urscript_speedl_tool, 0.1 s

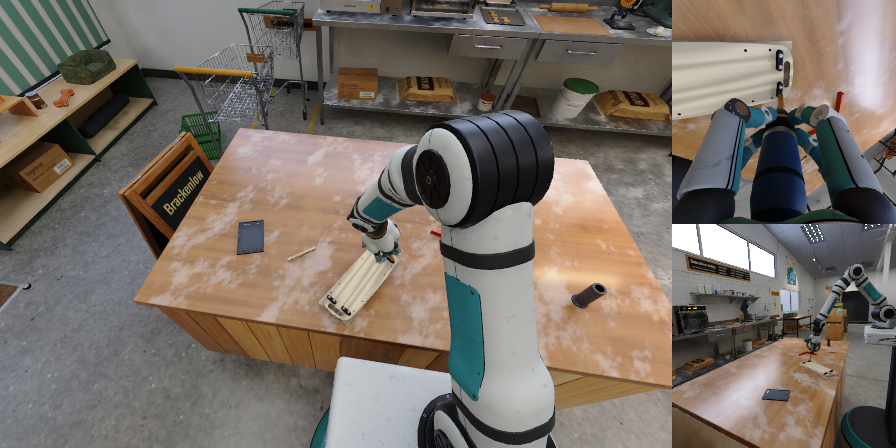R 159 754 507, 34 91 24, 94 -33 -11, 26, tips 0 -27 146, 20 -7 146, 10 14 145, -13 14 146, -24 -9 146. Base. Camera 900, 0 78 62, 100 0 0

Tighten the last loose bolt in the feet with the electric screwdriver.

speedl(in_tool([0.007, 0.004, -0.053, -0.08, 0.02, -0.02]), a=5)
rq_move(236)
set_thumb([0.000, 0.000, 0.000])
set_index([0.000, 0.000, 0.000])
set_middle([0.000, 0.000, 0.000])
set_ring([0.000, 0.000, 0.000])
set_little([0.000, 0.000, 0.000])
set_base([0.000, 0.000, 0.00])
